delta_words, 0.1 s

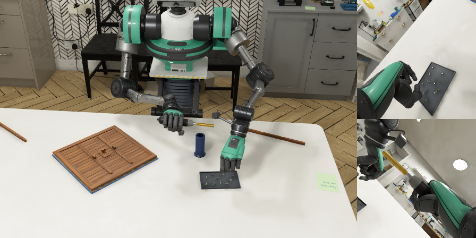R -12 872 1255, -8 53 -84, 21 -82 -54, 0, tips 36 65 102, 20 36 70, 5 35 71, -9 29 68, -22 29 69. L 178 965 1174, 0 100 0, 44 0 90, 3, tips 18 -34 106, 18 -60 108, 6 -43 74, -10 -40 66, -21 -40 59. Base. Camera 1027, 0 53 85, 100 0 0

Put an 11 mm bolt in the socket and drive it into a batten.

R left 20 down 29 near 17 tipaway 6 ccw 2 tipright 7t497510494i499507484m499506479r499510479l500512475 L right 0 open 1t500500500i500500500m500500500r500500500l500500500
